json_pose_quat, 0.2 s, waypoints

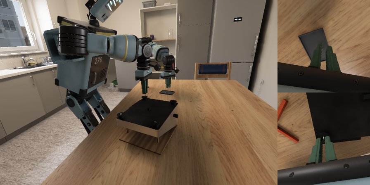R 479 -244 171, 0 0 -100, -18 -98 0, 8. L 571 165 72, 0 -1 -100, -76 -66 0, 12. Base. Camera 652 -931 419, -27 90 -34, 96 27 -7
{"right": {"position": [0.479, -0.244, 0.171], "rotation": [0.001, -0.996, 0.089, 0.000], "gripper": 0.008}, "left": {"position": [0.571, 0.165, 0.072], "rotation": [0.002, 0.910, -0.415, 0.002], "gripper": 0.012}, "base": [0.000, 0.000, 0.000]}

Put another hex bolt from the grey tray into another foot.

{"right": {"position": [0.473, -0.242, 0.165], "rotation": [0.003, -0.996, 0.088, 0.002], "gripper": 0.000}, "left": {"rotation": [0.005, 0.910, -0.415, 0.001]}}
